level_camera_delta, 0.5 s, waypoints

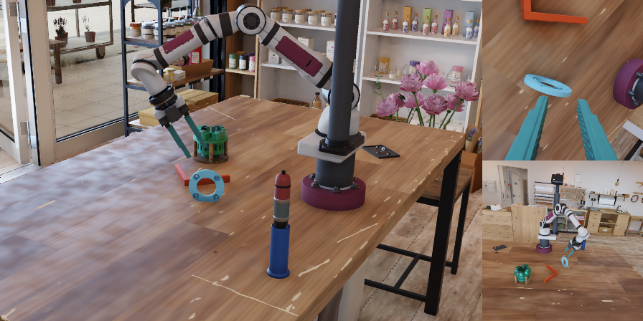R -105 521 1566, 50 86 6, 84 -51 20, 36. Camera 665, 1 33 94, 100 -3 0

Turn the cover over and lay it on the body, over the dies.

R499517475568484503504
